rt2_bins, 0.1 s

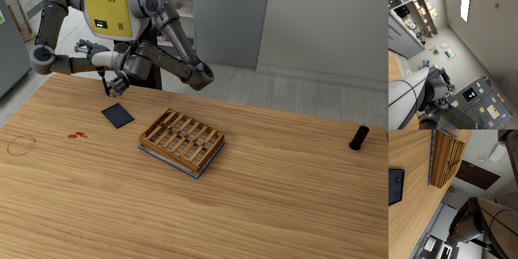R 498 142 941, 90 -38 -23, 40 92 4, 0, tips 19 45 123, 20 56 124, 7 49 68, -11 47 60. L 453 91 1169, -64 -75 16, -77 63 -10, 0, tips 25 -82 120, 25 -85 102, 5 -35 63, -13 -33 58. Base. Camera 1395 764 1816, -66 -18 -73, -25 97 -1

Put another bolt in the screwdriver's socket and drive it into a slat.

0 128 128 128 128 128 128 255 128 128 128 128 128 128 128 128 128 128 128 128 128 128 128 128 128 128 255 128 128 128 128 128 128 128 128 128 128 128 128 128 128 128
